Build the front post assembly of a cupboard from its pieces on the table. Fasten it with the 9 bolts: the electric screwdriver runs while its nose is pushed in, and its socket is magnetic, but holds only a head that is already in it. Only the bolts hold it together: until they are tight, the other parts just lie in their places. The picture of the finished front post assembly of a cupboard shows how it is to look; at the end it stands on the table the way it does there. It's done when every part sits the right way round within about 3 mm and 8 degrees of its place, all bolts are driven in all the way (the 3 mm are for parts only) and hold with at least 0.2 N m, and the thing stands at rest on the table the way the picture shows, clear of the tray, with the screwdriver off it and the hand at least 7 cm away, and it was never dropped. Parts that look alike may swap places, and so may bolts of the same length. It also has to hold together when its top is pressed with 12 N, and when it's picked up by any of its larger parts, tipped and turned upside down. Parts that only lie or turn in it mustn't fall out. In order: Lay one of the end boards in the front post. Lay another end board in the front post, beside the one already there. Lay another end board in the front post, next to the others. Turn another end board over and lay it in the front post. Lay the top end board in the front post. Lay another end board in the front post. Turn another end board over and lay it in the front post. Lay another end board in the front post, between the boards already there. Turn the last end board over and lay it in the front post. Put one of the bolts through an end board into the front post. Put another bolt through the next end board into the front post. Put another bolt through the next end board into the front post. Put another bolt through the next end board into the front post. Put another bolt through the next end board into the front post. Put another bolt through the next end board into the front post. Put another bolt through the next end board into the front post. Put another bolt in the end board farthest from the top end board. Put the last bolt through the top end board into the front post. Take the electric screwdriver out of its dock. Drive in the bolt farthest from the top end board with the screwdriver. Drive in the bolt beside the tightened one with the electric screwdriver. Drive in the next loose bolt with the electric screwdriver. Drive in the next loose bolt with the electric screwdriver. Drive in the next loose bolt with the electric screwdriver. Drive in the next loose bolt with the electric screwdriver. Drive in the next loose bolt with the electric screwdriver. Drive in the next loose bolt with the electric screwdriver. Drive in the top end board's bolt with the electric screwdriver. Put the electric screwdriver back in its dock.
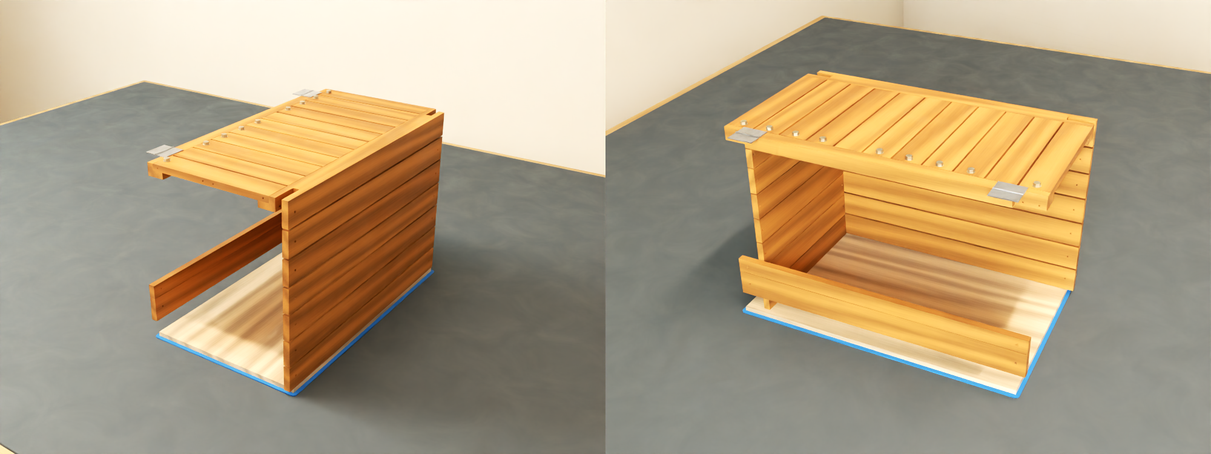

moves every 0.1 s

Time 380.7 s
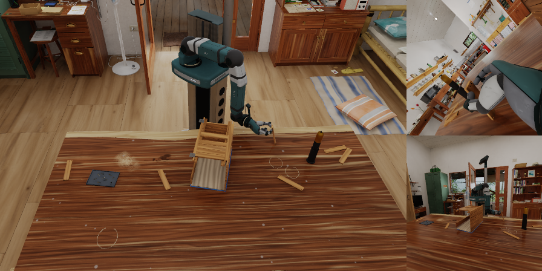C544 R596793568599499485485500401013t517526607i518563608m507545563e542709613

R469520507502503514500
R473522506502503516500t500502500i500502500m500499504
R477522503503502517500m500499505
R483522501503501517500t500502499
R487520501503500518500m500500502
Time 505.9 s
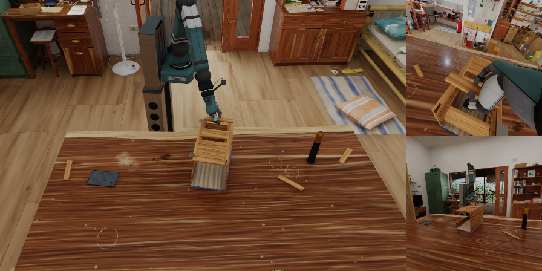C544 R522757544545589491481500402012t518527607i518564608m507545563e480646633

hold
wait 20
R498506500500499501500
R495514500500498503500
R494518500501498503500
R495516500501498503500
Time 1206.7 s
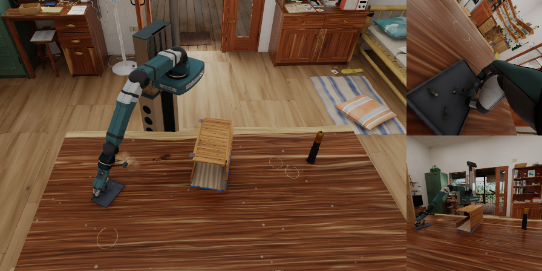C544 R376818478480598496470490405006t517532606i518562608m506543574e424712568

R500506500
hold
hold
hold
hold
hold
hold
Rt501500501
hold
hold
Rt501499501
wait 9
Rt500504500i500495500
Rt500505500
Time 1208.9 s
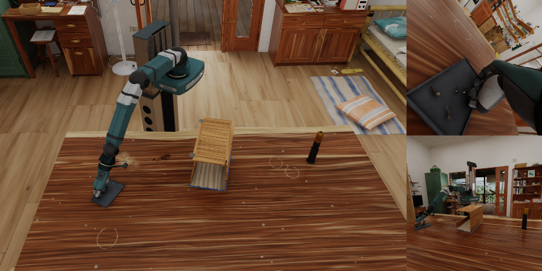C544 R376820478480598496470490405004t518533607i518560608m506543574e424713568

Ri500495500
Ri501495500
Rt500501500i501495499
Rt500501500i501495499
Rt500498499i500499499
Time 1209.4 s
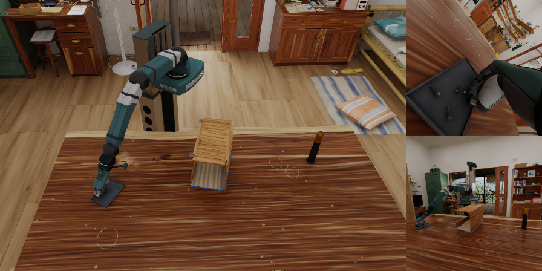C544 R376820478480598496470490405000t518538606i519552608m506543574e424713568

Rt500499500i500499500m500500499
Ri500499500m500500498
Rt500501500
hold
Rm500500499
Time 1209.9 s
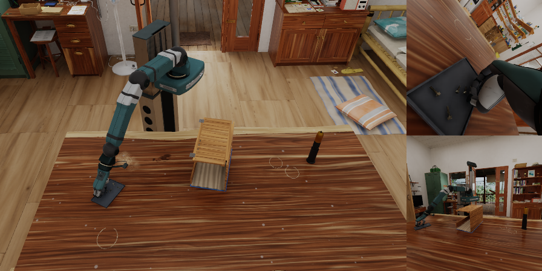C544 R376820478480598496470490405000t518537606i519551607m506543572e424713568

hold
hold
Ri500499500
hold
hold
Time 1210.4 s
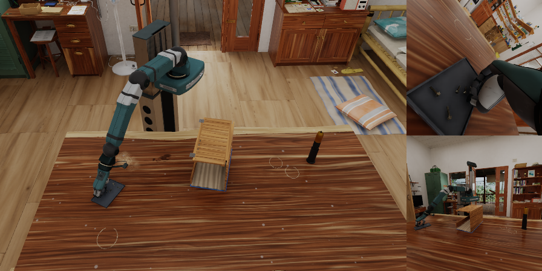C544 R376820478480598496470490405000t518537606i519551608m507543571e424713568

Rt500501500
hold
hold
hold
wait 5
R500499501
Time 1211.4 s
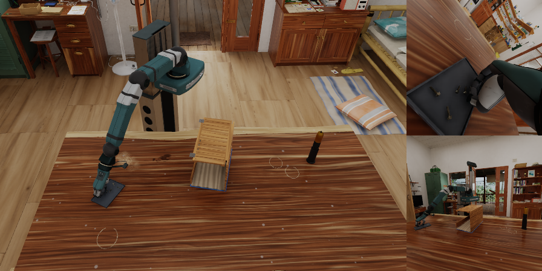C544 R376820478480598496470490405000t518537606i519551608m507543571e424713568

R500498501
R500497500
R500497500
R500497500
R500496500
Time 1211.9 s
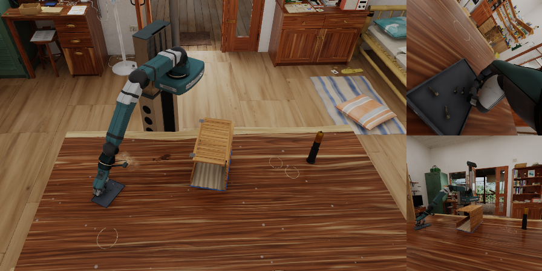C544 R376818478480598496470490405000t518537606i519551608m507543571e424712568

R501495500m500500501
R500494500
R500494499
hold
R500499500
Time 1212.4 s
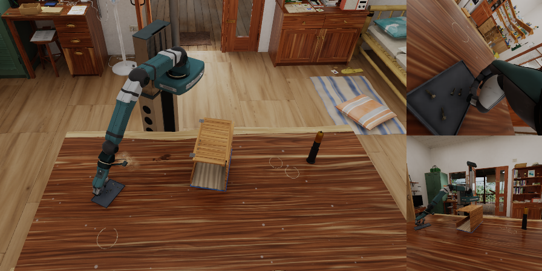C544 R376816478480598496470490405000t518537606i519551608m507543572e424710568

hold
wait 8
R499499502
R497498508500501500500
R494497515500502500500
R491495522500503500500
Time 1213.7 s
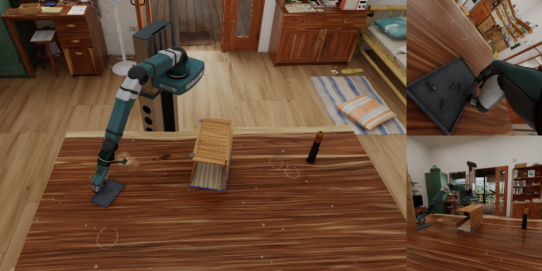C544 R374815482480598496468489406000t518537606i519551608m507543572e423707569

R488493528500504500500
R485491535500505500500
R484490540500506500500
R485489544500506500500
R486490546501506500500
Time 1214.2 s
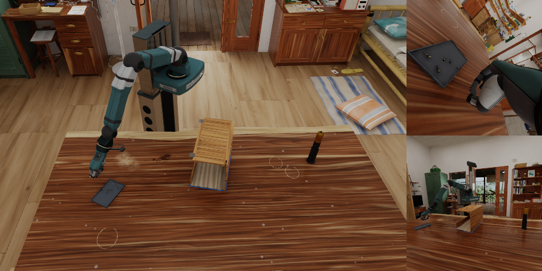C544 R368810503480598497459489409000t518537606i519551608m507543572e419694576

R488491546501506500500
R489491545501506500500
R490490544501506500500
R492490542501506500500
R494491537500505500500
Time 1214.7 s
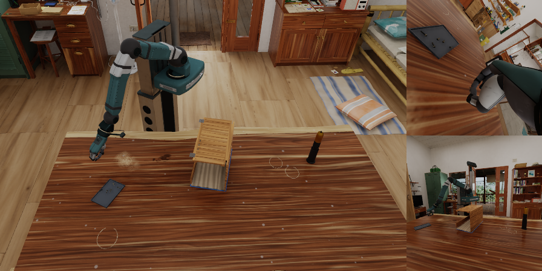C544 R364805526480598499450489414000t518537606i519551608m507543572e416681586

R495493530501504500500
R496496522501503500500
R498497515
R499499508500501500500
hold
